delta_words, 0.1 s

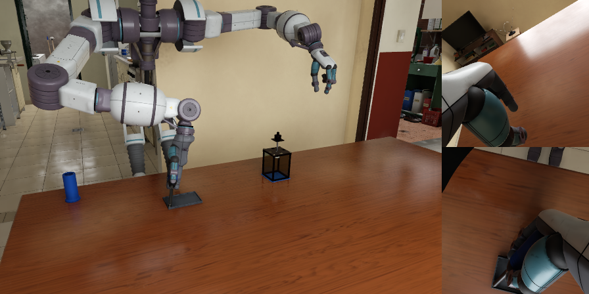R -161 472 1003, -3 56 -83, -13 82 56, 17, tips 21 38 153, 33 76 154, 9 74 154. L 435 228 1422, 0 100 0, -55 0 84, 19, tips 21 -31 153, 23 -85 155, 8 -54 93. Base. Camera 522, 0 33 94, 100 0 0

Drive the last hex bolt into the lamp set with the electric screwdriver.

R left 1 near 3 cw 4 tipright 9 close 15t504521493i498485494m500494498 L left 1 close 1t500500500i500500500m500500499 B500500500
